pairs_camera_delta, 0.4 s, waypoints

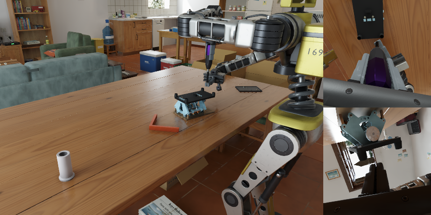R 242 -123 1323, -51 46 -73, 86 20 -47, 2. L 239 -254 1260, -2 92 38, -28 -37 89, 32. Base. Camera 520, 1 -92 -38

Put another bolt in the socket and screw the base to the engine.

R: position x=+0 y=+0 z=+0 rotation rx=+0.1 ry=+0.0 rz=+0.0 grip=-2 | L: position x=+0 y=+10 z=+4 rotation rx=+0.1 ry=-0.1 rz=+0.1 grip=-10 | base forward=+0 left=+0 turn_left=+0.0
